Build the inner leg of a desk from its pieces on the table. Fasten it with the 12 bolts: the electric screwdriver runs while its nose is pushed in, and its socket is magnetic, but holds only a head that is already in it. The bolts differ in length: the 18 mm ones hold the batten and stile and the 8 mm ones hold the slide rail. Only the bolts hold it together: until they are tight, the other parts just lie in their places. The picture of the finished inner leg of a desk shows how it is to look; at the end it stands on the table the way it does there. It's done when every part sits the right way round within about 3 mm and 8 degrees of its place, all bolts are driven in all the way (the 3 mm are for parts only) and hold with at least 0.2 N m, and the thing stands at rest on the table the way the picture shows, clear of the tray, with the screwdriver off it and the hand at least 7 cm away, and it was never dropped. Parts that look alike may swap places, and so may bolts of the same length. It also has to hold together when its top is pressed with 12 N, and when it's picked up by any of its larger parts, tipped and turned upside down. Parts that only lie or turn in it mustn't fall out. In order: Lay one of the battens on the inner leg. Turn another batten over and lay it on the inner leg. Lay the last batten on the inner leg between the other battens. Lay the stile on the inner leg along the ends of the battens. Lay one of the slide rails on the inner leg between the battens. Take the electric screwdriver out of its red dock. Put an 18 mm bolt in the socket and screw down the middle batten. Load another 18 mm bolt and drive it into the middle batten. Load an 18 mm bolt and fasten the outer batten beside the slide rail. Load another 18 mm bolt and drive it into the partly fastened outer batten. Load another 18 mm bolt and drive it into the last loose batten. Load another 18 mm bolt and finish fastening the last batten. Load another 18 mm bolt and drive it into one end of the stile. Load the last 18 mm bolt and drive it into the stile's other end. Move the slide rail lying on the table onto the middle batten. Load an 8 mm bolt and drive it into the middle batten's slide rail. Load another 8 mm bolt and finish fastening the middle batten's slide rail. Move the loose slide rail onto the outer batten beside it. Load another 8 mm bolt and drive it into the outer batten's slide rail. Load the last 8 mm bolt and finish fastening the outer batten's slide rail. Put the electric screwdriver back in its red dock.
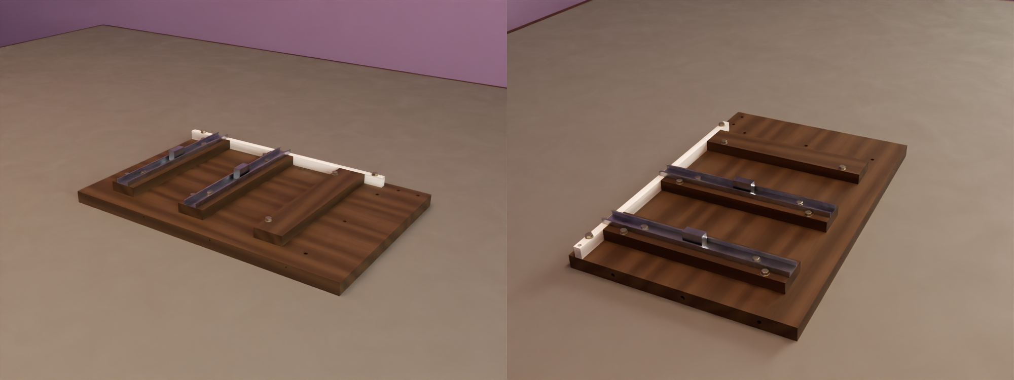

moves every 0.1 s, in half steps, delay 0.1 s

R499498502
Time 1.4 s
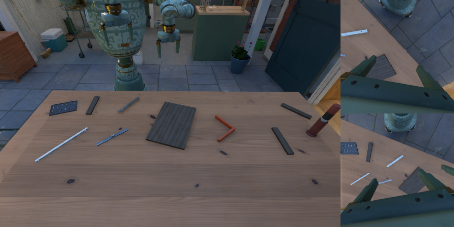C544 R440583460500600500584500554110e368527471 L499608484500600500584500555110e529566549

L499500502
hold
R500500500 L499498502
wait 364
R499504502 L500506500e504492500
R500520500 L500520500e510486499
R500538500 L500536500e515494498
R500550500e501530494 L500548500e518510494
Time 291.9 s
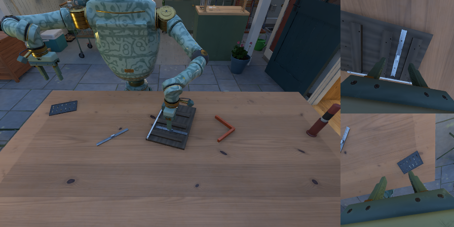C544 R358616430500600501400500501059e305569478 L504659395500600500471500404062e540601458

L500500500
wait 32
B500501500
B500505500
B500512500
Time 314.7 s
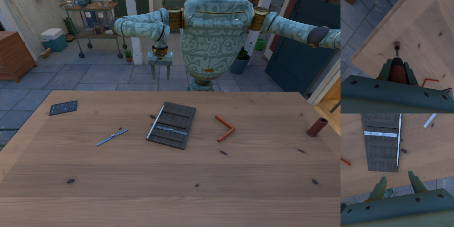C544 R489616433500600501400500501059e434569481 L691606393499600500418499443031e679573461

B501471499
L496496502 B501465499
B501459500
B502453500
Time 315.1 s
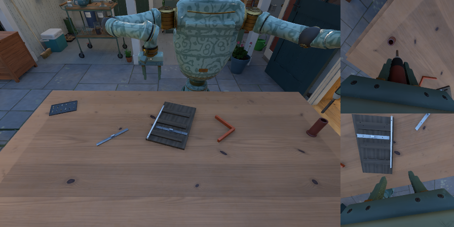C544 R475616433500600501400500501059e419569481 L677605393500600500417500444031e664573461

B502447499
B502443499
B502439500
B503437500
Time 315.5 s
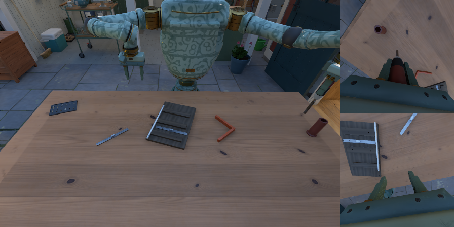C544 R451616432500600501400500501059e395569480 L653605391500600500417500444031e639573459

B503436499
B502436499
B502436499
B502437499
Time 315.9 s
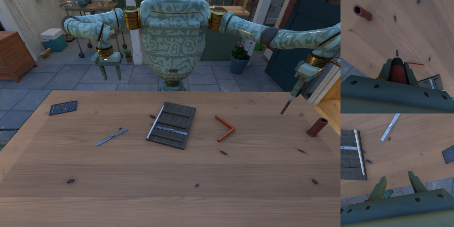C544 R423616431500600501400500501059e367569479 L625605390500600500417500444031e611573458

B502439499
B502443499
B502447500
B502452500
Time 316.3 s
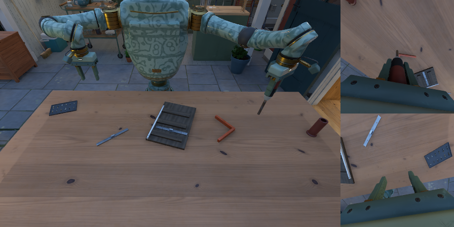C544 R397616430500600501400500501059e342569479 L598605389500600500417500444031e586573457

B502458499
B502464499
B501470500
B501478500
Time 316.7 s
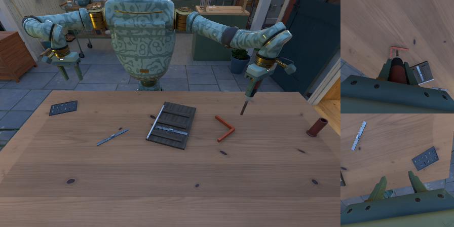C544 R379616430500600501400500502059e325569478 L581605388500600500417500444031e570573456

B501486500
B500493500
hold
hold
